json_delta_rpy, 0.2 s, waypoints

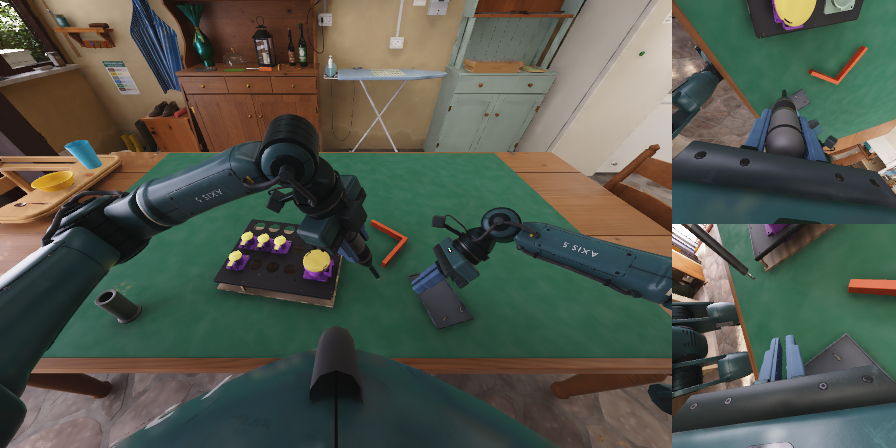R 384 -191 79, -19 63 -75, 91 -17 -37, 8. L 371 -36 238, 11 -42 -90, 84 -45 31, 35. Base. Head 0 44. Camera 111 0 541, 72 0 -70, 0 -100 0

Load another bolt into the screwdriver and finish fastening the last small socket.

{"right": {"position": {"x": 4.0, "y": -3.4, "z": -3.5}, "rotation": {"roll": -5.8, "pitch": 8.0, "yaw": -10.9}, "grip": 0.08}, "left": {"position": {"x": 24.2, "y": 45.2, "z": 9.3}, "rotation": {"roll": 4.6, "pitch": -1.3, "yaw": -6.1}, "grip": 0.23}, "base": {"forward": 0.0, "left": -0.1, "turn_left": 0.0}}
